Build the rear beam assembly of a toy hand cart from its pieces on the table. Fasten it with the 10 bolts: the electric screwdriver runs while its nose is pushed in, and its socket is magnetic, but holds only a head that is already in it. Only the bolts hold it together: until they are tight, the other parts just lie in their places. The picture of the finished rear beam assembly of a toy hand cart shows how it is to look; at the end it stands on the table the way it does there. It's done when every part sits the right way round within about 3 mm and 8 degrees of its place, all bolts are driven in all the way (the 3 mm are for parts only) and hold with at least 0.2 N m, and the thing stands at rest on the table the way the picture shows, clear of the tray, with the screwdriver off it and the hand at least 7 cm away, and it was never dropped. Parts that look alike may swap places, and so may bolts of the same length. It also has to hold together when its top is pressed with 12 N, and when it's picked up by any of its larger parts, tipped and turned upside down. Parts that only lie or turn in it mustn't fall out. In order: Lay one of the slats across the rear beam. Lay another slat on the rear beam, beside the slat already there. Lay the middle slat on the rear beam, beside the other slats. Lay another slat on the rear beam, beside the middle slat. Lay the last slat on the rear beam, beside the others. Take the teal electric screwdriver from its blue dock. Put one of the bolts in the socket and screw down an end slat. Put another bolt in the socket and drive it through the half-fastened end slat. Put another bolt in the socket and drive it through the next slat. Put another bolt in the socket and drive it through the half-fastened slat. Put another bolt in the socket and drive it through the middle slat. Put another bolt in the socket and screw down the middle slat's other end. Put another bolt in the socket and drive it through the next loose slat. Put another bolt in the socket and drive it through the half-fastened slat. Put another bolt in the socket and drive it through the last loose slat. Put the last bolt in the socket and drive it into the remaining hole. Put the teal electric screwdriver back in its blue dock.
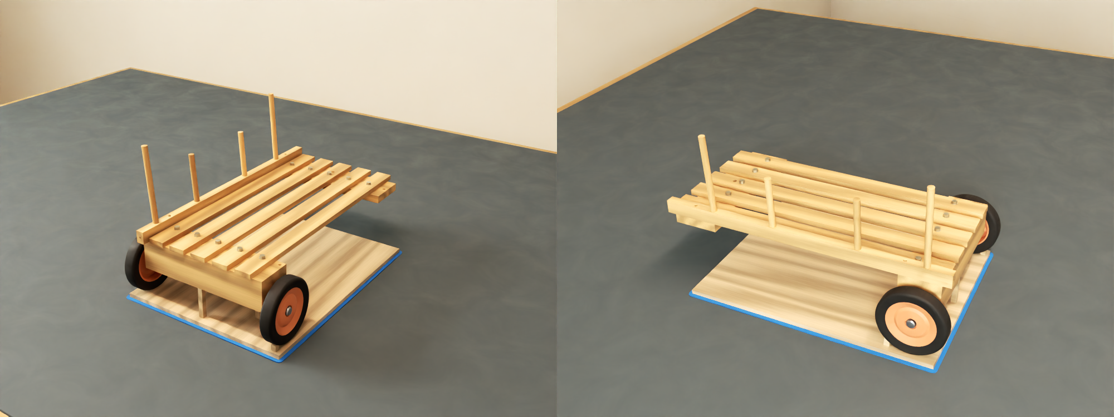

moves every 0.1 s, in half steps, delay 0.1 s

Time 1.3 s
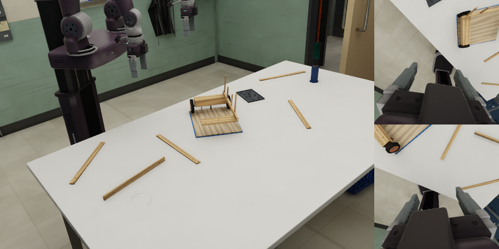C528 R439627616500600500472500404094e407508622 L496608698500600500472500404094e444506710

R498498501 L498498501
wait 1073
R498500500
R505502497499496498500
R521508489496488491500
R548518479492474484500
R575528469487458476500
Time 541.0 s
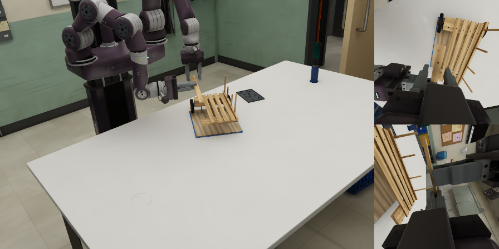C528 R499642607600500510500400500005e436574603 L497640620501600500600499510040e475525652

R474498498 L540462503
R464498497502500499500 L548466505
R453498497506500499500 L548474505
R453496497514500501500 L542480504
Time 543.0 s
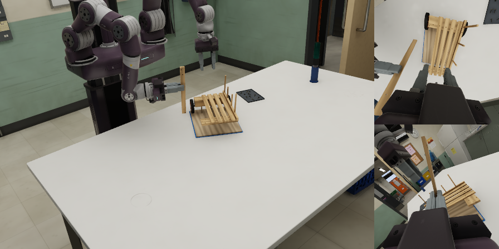C528 R486642606599500510509552415005e435574595 L513630622501600500600499510040e480522656

R498498501588500509500
R500502502585500506500
R501510502577500506500
R509520504567500506500
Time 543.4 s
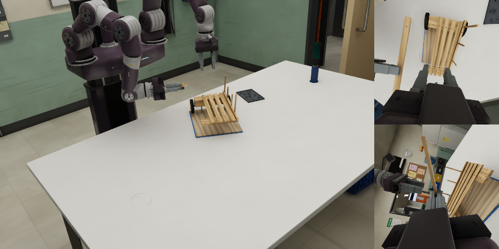C528 R486642606599500510504593463005e436575595 L513630622501600500600499510040e480522656

R520538511548500505500
R529556515528500503500
R535576519
R537582519504502501500
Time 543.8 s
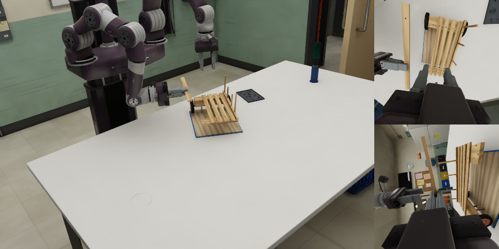C528 R490650608599499511501600499005e439583597 L513630622501600500600499510040e480522656

R535576517
R534564514
R528548511
R521536507
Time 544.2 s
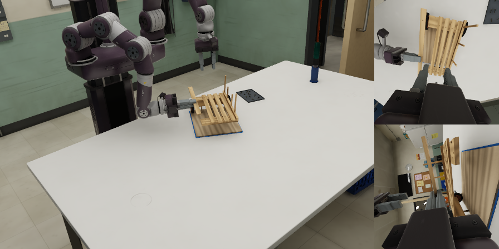C528 R499666611599499510501600501005e443598604 L513630622501600500600499510040e480522656

R518528504498500501500
R514522503
R510514500
R506510501
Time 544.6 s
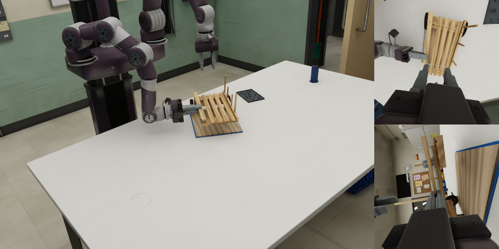C528 R503673612599499510501600500005e443605606 L513630622501600500600499510040e480522656

R502504500
hold
hold
hold
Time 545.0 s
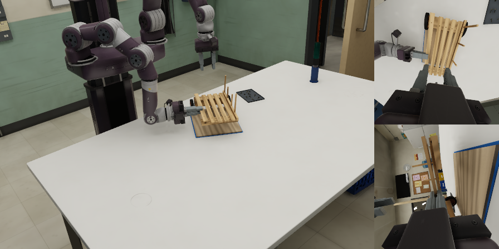C528 R504674612599500510500600500005e443606607 L513630622501600500600499510040e480522656

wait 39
R502500499
R505502497500502500500
R505502495
R503504497
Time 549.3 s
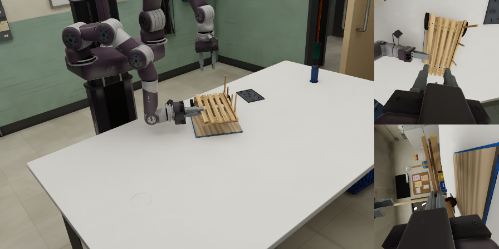C528 R505675612600500510500600500005e443606607 L513630622501600500600499510040e480522656

R500506498
hold
R498502501
hold
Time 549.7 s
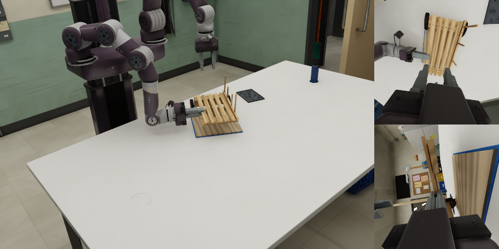C528 R506676611600500509500600500005e443608607 L513630622501600500600499510040e480522656

R498500500
R496500499
R496502499
R498502501
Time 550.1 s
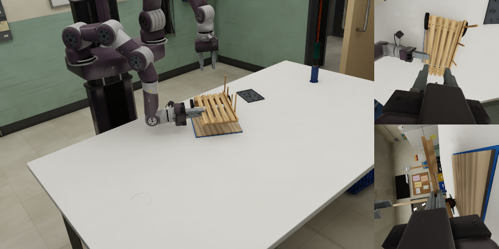C528 R506676611600500509500600500005e443608607 L513630622501600500600499510040e480522656

R498502501
R500502502
R498504501
R498498501500500500500
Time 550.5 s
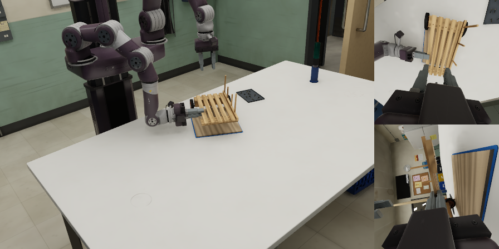C528 R506677611600499509501600500005e443609607 L513630622501600500600499510040e480522656

hold
hold
hold
hold
hold
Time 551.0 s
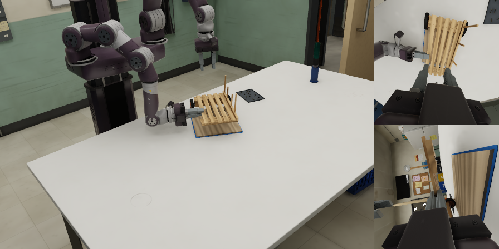C528 R506677611600500509500600500005e443609607 L513630622501600500600499510040e480522656

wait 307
L498500501500502500500
L498502501500508500500
R498498501500500500514 L498506501500520500500
R498498501500500500511 L498510500500534500500
L498516500500546500500
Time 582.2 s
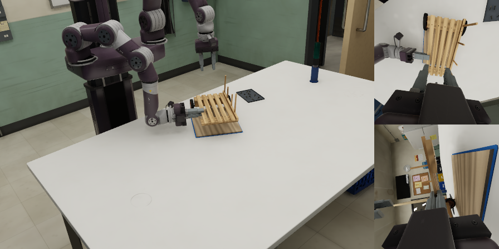C528 R506677611600500509500600500014e443609607 L513631622500600500600500503040e480523656

L498520501500556500500
L498522501500562500500
R492498500 L498522501498562500500
R484498498 L498522501498560500500
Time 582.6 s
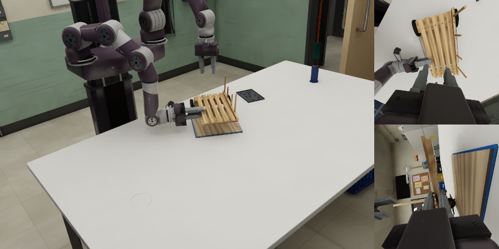C528 R506677611600500509500600500016e443609607 L513635622500600500593500465040e482525654

R474496498 L498524501500560500500
R464492497500500500500 L500524502500564498500
R455482498 L499524504500566498500
R449468498 L499524504500564500500
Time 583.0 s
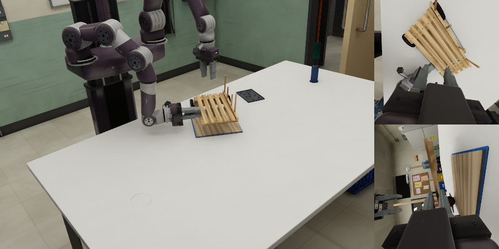C528 R501676611600500509500600500016e442608606 L514641622501600499568499427040e484528652

R445452497 L500524502500564500500
R441438496 L500524502500564500500
R439428498 L497524503498564500500
R439424498 L497524503498566500500
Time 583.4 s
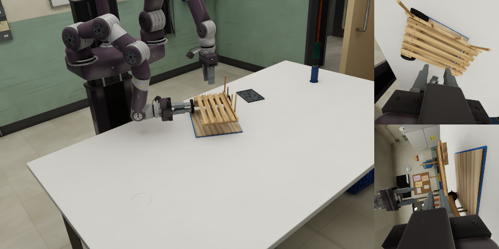C528 R490667610600501509499600500016e440599601 L514646622500600500527499404040e487531650

R445430497 L498524501500566500500
R456442496 L498524501500564498500
R470458495 L500524500500564498500
R482474498 L500524502500564500500
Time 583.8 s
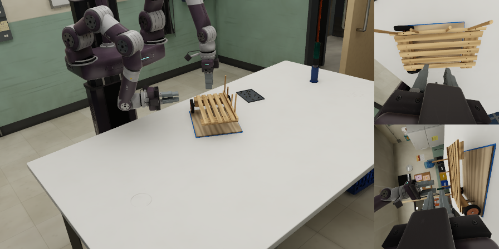C528 R478653609600501508499600500016e436587595 L514652623500600499480499402040e489535648

R492486500 L500524502500566500500
L500524502500564500500
L500522502500560500500
L499522504498560500500
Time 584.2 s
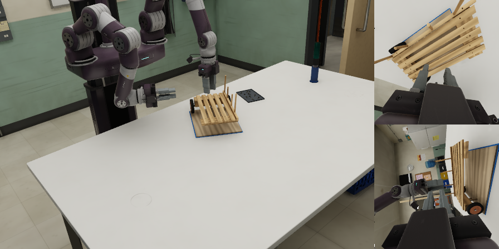C528 R476650609600500509500600500016e434585593 L514658623500600499437500422040e491539646

L497522503498562500500
L498522501500560500500
L498520501500556498500
L500516502500546498500
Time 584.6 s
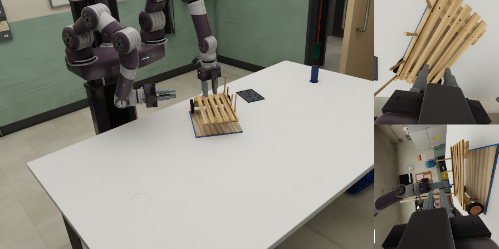C528 R476650609600500509500600500016e434585593 L514663623499600499410499457040e493542645

L500510502500532500500
L500506502500518500500
hold
hold
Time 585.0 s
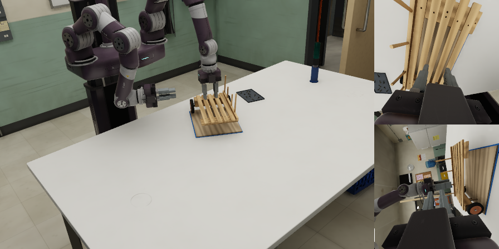C528 R476650609600500509500600501016e434585593 L514666623500600500402500481040e494545644

hold
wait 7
R500500500
R505504497495500503500
R513512489486500507500
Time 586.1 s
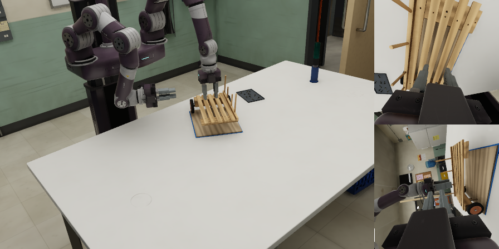C528 R476650609600500509500600500016e434585593 L514666623500600500402500482040e494545644

R522520478476500513500
R531528466469502517500
R540534452463502524500
R543536438456502529500
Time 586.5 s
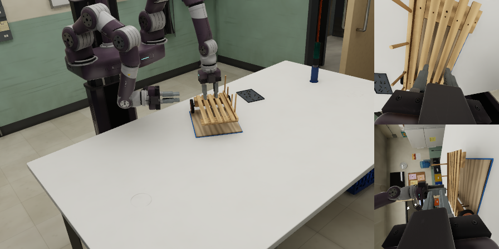C528 R481654604599509508492599485016e434582592 L514666623500600500402500482040e494545644

R545536422451504534500
R543532407448506539500
R536526391448506545500
R526520381451508550500
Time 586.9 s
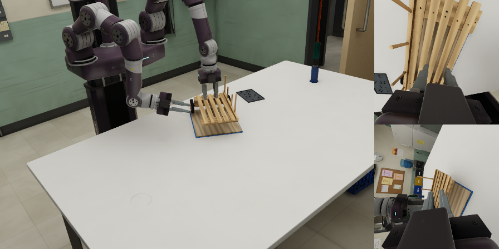C528 R491663588595532498471584453016e435575590 L514666623500600500402500482040e494545644

R509518377456510555500
R486516379465512560500
R467510387477514562500
R452504400487514563500
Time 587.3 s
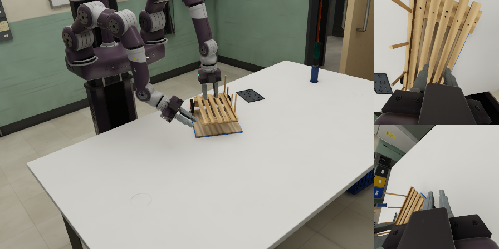C528 R494667563576561479443548434016e434566587 L514666623500600500402500482040e494545644

R440494416496514561500
R435484435503512558500
R435474454510508552500
R439466473516506547500
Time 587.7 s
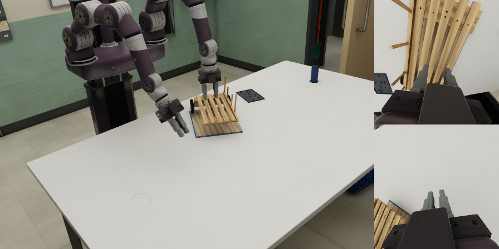C528 R483667544542585470424516438016e431558584 L514666623500600500402500482040e494545644

R442460484521504542500e483480494
R450456496523502534500
R457454508524500528500
R463454516524498522500
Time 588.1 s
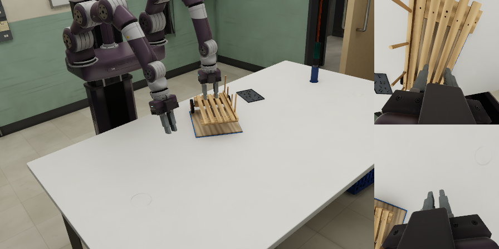C528 R471660540515597481420501440016e428552583 L514666623500600500402500482040e493545644

R471460518521498517500
R478468515517498514500
R485476513514498510500
R490486508
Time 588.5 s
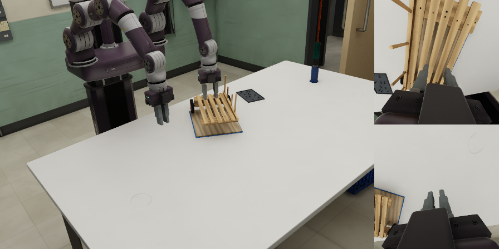C528 R465651543502600496421499439016e426548582 L514666623500600500402500482040e494545644

R495492505503500503500
hold
hold
hold
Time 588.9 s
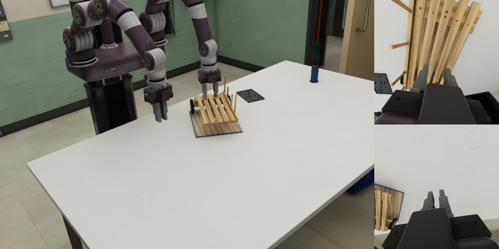C528 R464649544499600499421499439016e425548582 L514666623500600500402500482040e494545644

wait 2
R498498501 L498496500
R498488501 L498488500
R498474501e500478498 L498474501e500476500
R498458501e501460496 L498460501e502460499
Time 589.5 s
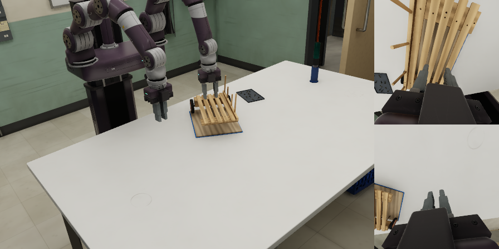C528 R464648544499600500421499439016e425548582 L514664623500600500402500482040e493544644

R498448500e503450497 L500448502e505450497
R498442501e501446496 L498442501e503444497
R498434501e500438498 L498434501e502436499
R498432501e500436498 L498432501e502434499
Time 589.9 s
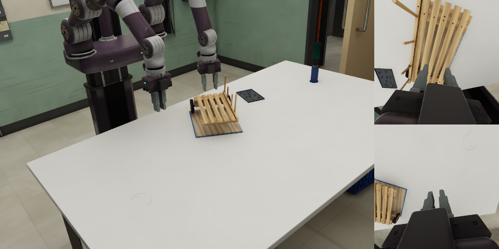C528 R464636544499600499421499439016e425537582 L514653623500600499402500482040e493534644

R498436501e500440498 L498436501e502438499
R500444502e502446499 L498442501e502446499
R500452502e503454497 L498452501e502454499
R498464501e503464497 L500464502
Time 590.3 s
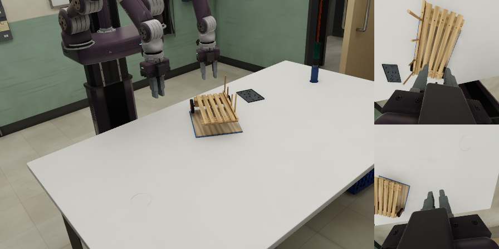C528 R464624544499600499421499439016e425524582 L514640623500600499402500482040e493521644

R498476501 L500478500
hold
hold
L498496501
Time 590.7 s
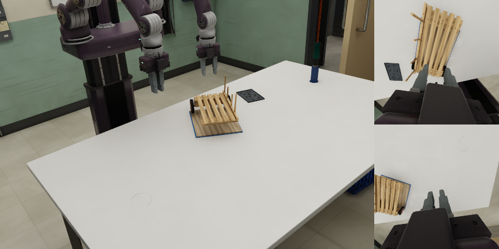C528 R464620544499600500421499439016e425519582 L514637623500600500402500482040e494516644

hold
R498498501
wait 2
B501504502
B502512508
